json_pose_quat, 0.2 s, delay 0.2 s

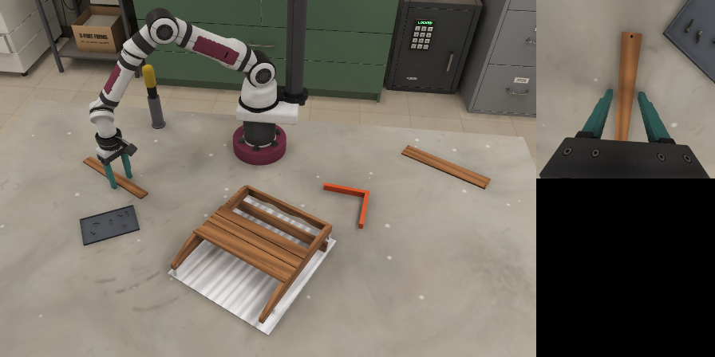R 211 -386 12, 0 0 -100, 87 -50 0, 46. Camera 1177 185 997, -72 -10 -69, -13 99 0
{"arm": {"position": [0.211, -0.386, 0.012], "rotation": [0.001, 0.866, 0.500, -0.001], "gripper": 0.046}}

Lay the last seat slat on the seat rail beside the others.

{"arm": {"gripper": 0.006}}
